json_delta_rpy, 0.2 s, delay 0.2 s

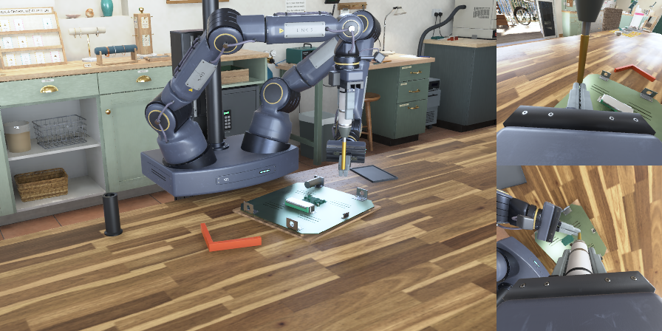R 454 141 290, 0 1 -100, 95 -30 0, 35. L 445 149 121, 67 -67 -31, -71 -71 0, 1. Base. Camera 1546 -836 614, -81 50 -31, 53 85 -2

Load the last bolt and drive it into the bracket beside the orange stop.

{"right": {"position": {"x": 0.0, "y": 0.2, "z": 0.3}, "rotation": {"roll": 0.1, "pitch": -0.1, "yaw": 6.8}, "grip": 0.00}, "left": {"grip": 0.00}}
